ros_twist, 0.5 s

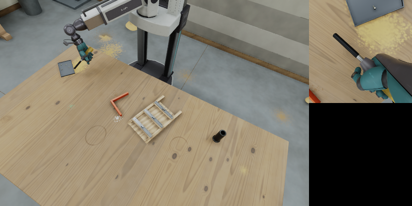R 551 -147 90, 8 94 -33, -2 -32 -95, 0, tips 36 64 103, 19 31 74, 6 29 74, -8 26 68, -20 28 67. Base. Camera 1121 610 943, -50 -21 -84, -49 87 7

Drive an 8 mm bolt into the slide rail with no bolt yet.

twist: {linear: {x: -0.052, y: -0.155, z: -0.039}, angular: {x: 0.47, y: 0.18, z: -0.60}}
gripper: {position: 0.000}
thumb: {thumb_x: 0.000, thumb_y: 0.000, thumb_z: 0.000}
index: {index_x: -0.003, index_y: 0.000, index_z: -0.001}
middle: {middle_x: 0.000, middle_y: 0.000, middle_z: 0.000}
ring: {ring_x: -0.003, ring_y: 0.000, ring_z: 0.002}
little: {little_x: -0.003, little_y: -0.001, little_z: 0.002}
cmd_vel: {linear: {x: 0.000, y: 0.000}, angular: {z: 0.000}}
